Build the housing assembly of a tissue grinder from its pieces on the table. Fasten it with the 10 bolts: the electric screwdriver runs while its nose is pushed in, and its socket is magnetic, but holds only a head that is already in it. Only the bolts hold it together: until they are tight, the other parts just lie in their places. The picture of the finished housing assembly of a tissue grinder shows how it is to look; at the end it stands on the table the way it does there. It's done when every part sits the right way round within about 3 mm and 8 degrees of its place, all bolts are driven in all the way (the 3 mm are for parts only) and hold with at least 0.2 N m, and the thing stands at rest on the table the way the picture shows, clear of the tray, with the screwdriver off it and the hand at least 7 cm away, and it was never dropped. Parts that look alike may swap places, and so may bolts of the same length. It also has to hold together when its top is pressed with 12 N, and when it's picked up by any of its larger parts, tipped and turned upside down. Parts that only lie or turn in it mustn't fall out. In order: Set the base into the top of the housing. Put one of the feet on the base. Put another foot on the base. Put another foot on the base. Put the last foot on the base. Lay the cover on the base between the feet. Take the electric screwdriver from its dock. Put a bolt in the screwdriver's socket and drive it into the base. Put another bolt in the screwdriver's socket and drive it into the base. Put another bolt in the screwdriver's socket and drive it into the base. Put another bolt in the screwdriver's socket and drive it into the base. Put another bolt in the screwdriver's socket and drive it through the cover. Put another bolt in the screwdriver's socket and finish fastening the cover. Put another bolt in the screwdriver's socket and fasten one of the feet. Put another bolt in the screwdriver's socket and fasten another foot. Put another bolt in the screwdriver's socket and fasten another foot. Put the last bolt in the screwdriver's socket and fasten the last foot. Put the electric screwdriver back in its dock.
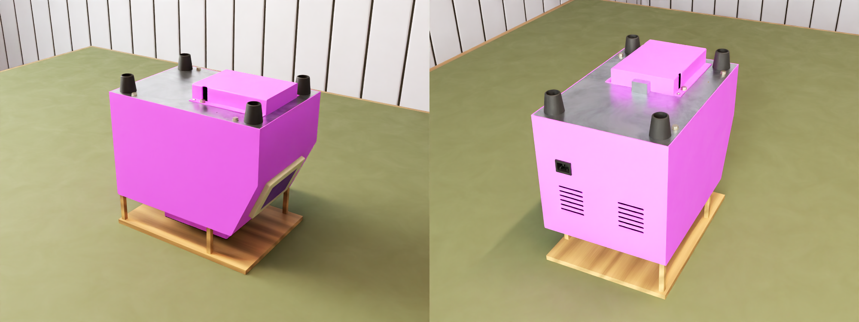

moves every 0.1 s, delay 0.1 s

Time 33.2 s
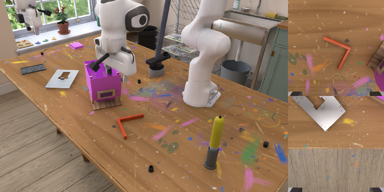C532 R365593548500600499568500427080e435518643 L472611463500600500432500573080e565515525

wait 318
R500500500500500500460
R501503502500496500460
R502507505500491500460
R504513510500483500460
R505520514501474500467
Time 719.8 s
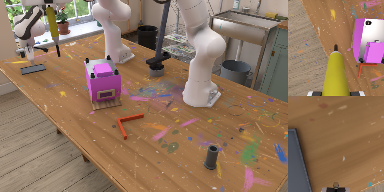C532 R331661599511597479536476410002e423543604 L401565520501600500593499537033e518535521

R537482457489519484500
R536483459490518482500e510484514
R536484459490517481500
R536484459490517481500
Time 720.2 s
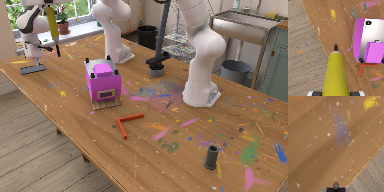C532 R347654581524588459501457410002e428535610 L401565520501600500593499537033e518535521

R537483457491517480500e507489511
R538483457492515479500
R538482459493514478500
R536481461493514478500
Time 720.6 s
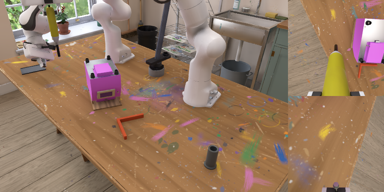C532 R363647563535572441466451420002e432531615 L401565520501600500593499537033e518535521

R536482461493513477500e505496505
R536482461493512476500
R538482460494510476500
R538481460494509475500 L500500500
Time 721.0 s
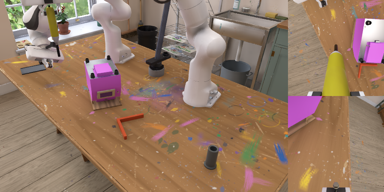C532 R378639546543552426435461435002e434528618 L401565520501600500593499537033e518535521

R536481461495508475500 L501502500
R533482464495507476500e506503493 L501505500
R531483467495505477500 L501507500500501500500
R525487474496504481500 L501509500
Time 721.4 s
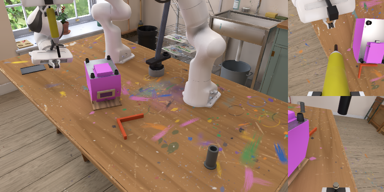C532 R393631529548530418418484446002e436528618 L401567520501600500593499537033e518534521

R516491482497502487500 L500509501
R509495490498501493500 L500505501
L500502500
hold
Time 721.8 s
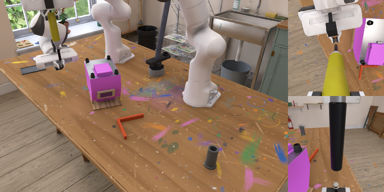C532 R401627520550516415414500449002e437529616 L401571520501600500593499536033e519534520

hold
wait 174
R500500499500500500490
R500498499
R500496499
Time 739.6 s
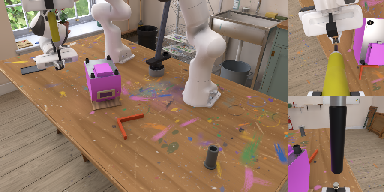C532 R401627520550515415414500449002e437529616 L401571520501600500593499536033e519534520

R501493499
R501491498
R501492498
R500494499
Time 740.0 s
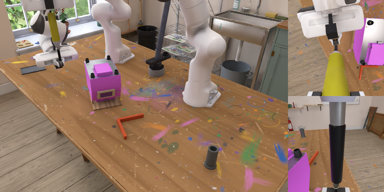C532 R402623520550515415414500449002e437528617 L401571520501600500593499536033e519534520

R500496500
R500496500
R500496500
R500496500
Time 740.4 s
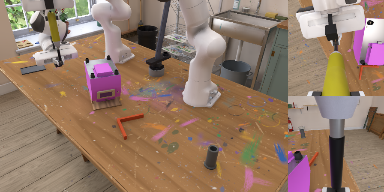C532 R402622519550515415414500449002e437527619 L401571520501600500593499536033e519534520

R500497500
L500501500499499500500
R500498499 L500501500499497500500
L500501499500494500500
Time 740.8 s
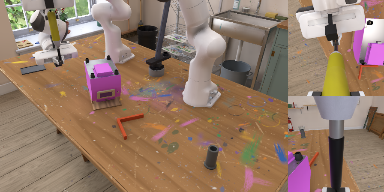C532 R402621519550516415414500449002e437527619 L401570520501600499593499537033e519534521

L500502499500487500500
R500499500 L501502499500479501500
L501502500500471501500
R500499500 L500502499500466500500
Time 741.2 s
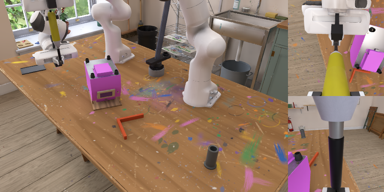C532 R402621519550516415414500449001e437527619 L402570520500600500581500558033e520533521

L499502499500463500500
R499499501 L500501499500462500500
L500501500500463500500
L500502500500463500500
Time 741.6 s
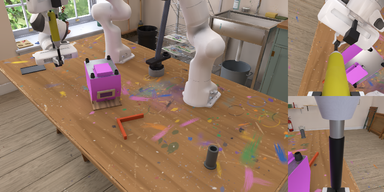C532 R402621519550516415414500449001e437527619 L401570520500600501537499593033e520533522

L501502500500463499500
R501498500 L501501499500462499500
L501501500500462499500
L500501500500463499500
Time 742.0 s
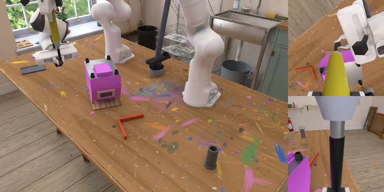C532 R402621519550516415414500449001e437527619 L401570519500600501480499598033e520533523

R500499500 L500502500500463500500
R501499499 L500502500500463500500
L500501500500465500500
L500501500501468500500
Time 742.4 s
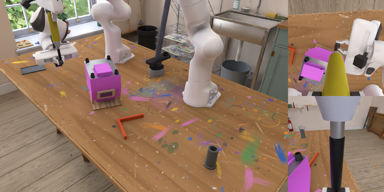C532 R402621519550516415414500449001e437527619 L401571519500600501431500572033e520533524

R500498500 L500501500501476500500
L499501501500485500500
L499502501500496500500
L499502500501505500500
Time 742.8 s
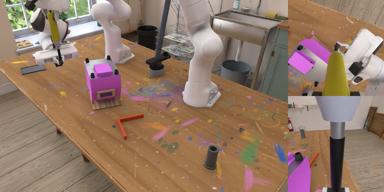C532 R402621519550516415414500449001e437527620 L401570519501600501412500547033e520533524

L499501499501513500500
L499501500501517500500
L500502500500518501500
L500502500500516501500
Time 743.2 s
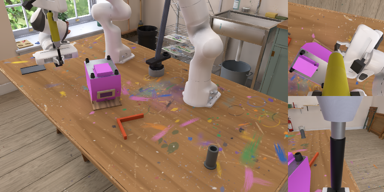C532 R402621519550516415414500449001e437527620 L401571519501600501422500563033e519533524

L500501500500511500500
L499502500500505500500
L500501500500502500500
hold
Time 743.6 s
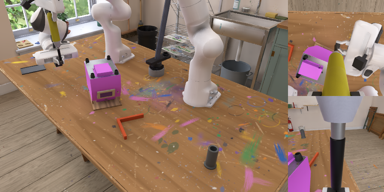C532 R402621519550516415414500449001e437527620 L401571519501600501431500572033e519533524

hold
hold
hold
hold
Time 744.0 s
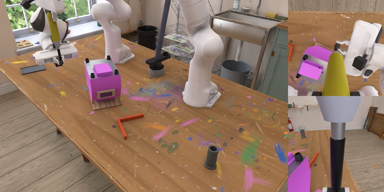C532 R402621519550516415414500449001e437527620 L401570519501600501431500572033e519533524

hold
hold
L500502501500502500500
L500501501500505500500
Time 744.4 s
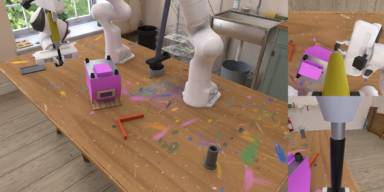C532 R402621519550516415414500449001e437527620 L401571519501600501431500573033e519533524

L500501501500509500500
L500501501500517500500
L500502501500526500500
L500501501501533500500
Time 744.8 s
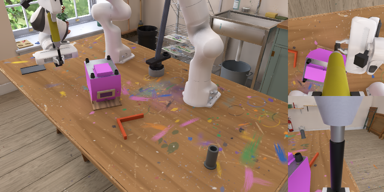C532 R402621519550515415414500449001e437527620 L401571519501600500447500585033e520533524

L500501500501536500500
R500499499 L500501501500537500500
L500500501500537500500
L500500500501537500500
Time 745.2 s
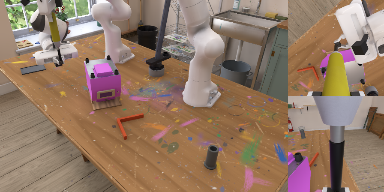C532 R402621519550515415414500449001e437527620 L401571520501600500499500600033e520533523

L501501500501537500500
L501500501500538500500
L500500501500538500500
L500500501501537500500
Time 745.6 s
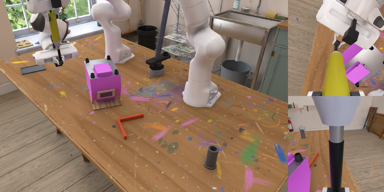C532 R402621519550515415414500449001e437527620 L402571520501600499554500584033e520533522

L501500500501537500500
L501500502500538500500
L500501501500537500500
L500501500500533499500
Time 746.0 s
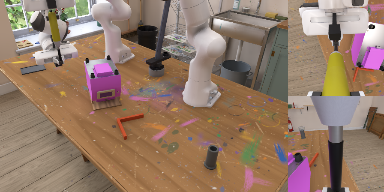C532 R402621519550515415414500449001e437527620 L402571520500600499591500541033e521533521

L500501500500528499500
L500501500500519500500
L500500500500510500500
L500500500501500500500
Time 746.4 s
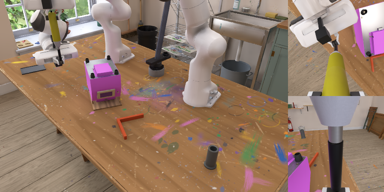C532 R402621519550515415414500449002e437527619 L402571520501600499600499506033e521533520

L500500500500492500500
L500500500500485500500
L500500501500482500500
L500500500501483500500
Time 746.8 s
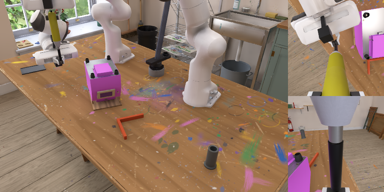C532 R402621519550515415414500449002e437527619 L402571520501600499598499520033e520533520

L500500501500488500500
L500501501500493500500
hold
L500501499501499500500
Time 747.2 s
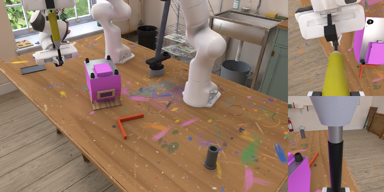C532 R402621519550515415414500449002e437527620 L402571520501600498593500536033e520533520

hold
L500500500
hold
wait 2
R500499499500500500514
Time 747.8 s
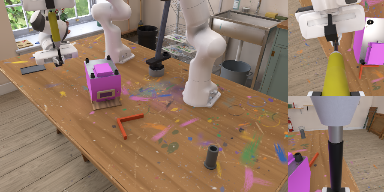C532 R402621519550515415414500449002e437527620 L402571520501600499593500536033e520533520

R500499499500500500510
hold
hold
hold
R500501501 L500499500
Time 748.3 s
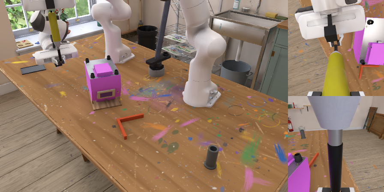C532 R402620519550515415414500449012e437527620 L402571520501600499593500536033e520533520

hold
R500504501
R500508500
R500511500
